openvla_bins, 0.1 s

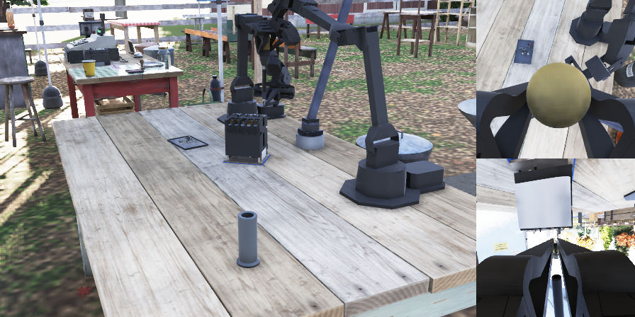R 94 -191 1724, -38 53 -76, 92 11 -38, 4. L 86 -358 1662, -29 66 69, 83 -19 53, 35. Camera 525, -2 -95 -31

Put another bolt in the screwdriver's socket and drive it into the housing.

128 128 128 128 128 128 0 128 133 130 126 129 127 97
